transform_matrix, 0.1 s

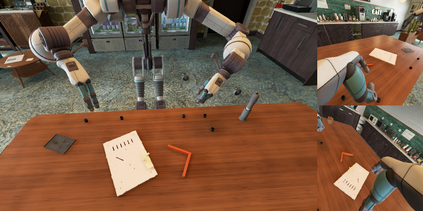R 608 -248 1090, 0 1 -100, 85 52 1, 119, tips 21 -13 152, 30 130 154, 6 130 155. L 510 275 973, -24 -50 -83, -93 36 5, 23, tips 24 -28 133, 25 -89 135, 8 -54 93. Base. Camera 1112 38 1487, -73 3 -68, 5 100 -2
right matrix: -0.523 0.853 0.002 0.608 0.853 0.523 0.009 -0.248 0.007 0.006 -1.000 1.090; gripper: 0.119; thumb: 0.021 -0.013 0.152; index: 0.030 0.130 0.154; middle: 0.006 0.130 0.155
left matrix: -0.278 -0.930 -0.239 0.510 -0.785 0.364 -0.501 0.275 0.553 0.049 -0.832 0.973; gripper: 0.023; thumb: 0.024 -0.028 0.133; index: 0.025 -0.089 0.135; middle: 0.008 -0.054 0.093
base: 0.000 0.000 0.000

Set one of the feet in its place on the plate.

right matrix: -0.523 0.853 0.001 0.608 0.853 0.523 0.008 -0.248 0.007 0.005 -1.000 1.090
left matrix: -0.299 -0.913 -0.278 0.496 -0.726 0.406 -0.555 0.272 0.620 0.036 -0.784 0.920; thumb: 0.024 -0.027 0.133; index: 0.025 -0.088 0.135
